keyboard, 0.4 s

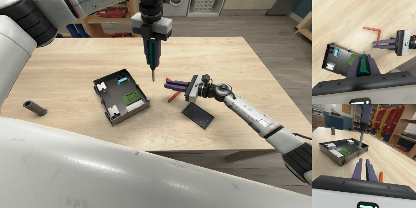R 62 465 422, -83 30 46, 46 -8 89, 14. L -13 330 429, 1 100 1, 90 -1 -44, 29. Base. Camera 568, 0 84 54, 100 0 0

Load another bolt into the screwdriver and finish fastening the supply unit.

R> d32 f13 s29 i1 q4 l15 x5 L> a65 f20 s57 x29
